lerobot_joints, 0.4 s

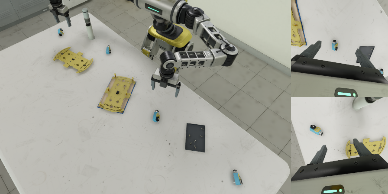R joints 122 88 -116 90 -88 96 -10, 365 -528 917, 0 2 -100, -19 98 2, 85. L joints 88 63 -79 104 -89 99 -125, 430 310 922, 0 0 -100, -26 97 0, 110. Torso joints 333. Base. Camera 1041 673 1822, -47 -37 -80, -61 79 -1
{"right_j1.pos": 122.0, "right_j2.pos": 88.1, "right_j3.pos": -115.8, "right_j4.pos": 89.7, "right_j5.pos": -87.9, "right_j6.pos": 96.2, "right_j7.pos": -9.6, "right_grip.pos": 77, "left_j1.pos": 87.9, "left_j2.pos": 63.4, "left_j3.pos": -79.0, "left_j4.pos": 103.7, "left_j5.pos": -88.5, "left_j6.pos": 99.0, "left_j7.pos": -124.8, "left_grip.pos": 100, "t1.pos": 333.1, "forward.pos": 0.0, "left.pos": 0.0, "turn_left.pos": 0.0}

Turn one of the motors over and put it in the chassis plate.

{"right_j1.pos": 115.2, "right_j2.pos": 87.2, "right_j3.pos": -117.5, "right_j4.pos": 73.2, "right_j5.pos": -87.3, "right_j6.pos": 87.8, "right_j7.pos": 4.0, "right_grip.pos": 77, "left_j1.pos": 87.9, "left_j2.pos": 63.4, "left_j3.pos": -79.0, "left_j4.pos": 103.7, "left_j5.pos": -88.5, "left_j6.pos": 99.0, "left_j7.pos": -124.8, "left_grip.pos": 100, "t1.pos": 333.1, "forward.pos": 0.0, "left.pos": 0.0, "turn_left.pos": 0.0}
